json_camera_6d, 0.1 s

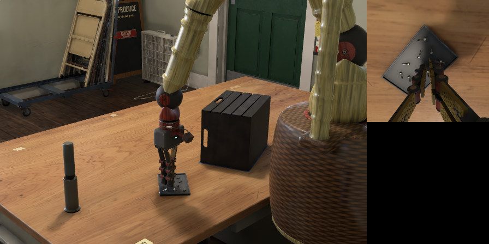R -45 183 1685, -1 94 34, -65 25 -72, 6. Base. Camera 778, 1 -94 -34
{"arm": {"position": [-0.045, 0.183, 1.685], "rotation": [0.761, 0.226, -0.608, -0.648, 0.252, -0.718], "gripper": 0.006}, "base": [0.000, 0.000, 0.000]}

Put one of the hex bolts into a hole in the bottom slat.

{"arm": {"position": [-0.036, 0.149, 1.679], "rotation": [0.717, 0.240, -0.654, -0.697, 0.238, -0.677], "gripper": 0.000}, "base": [0.000, 0.000, 0.000]}
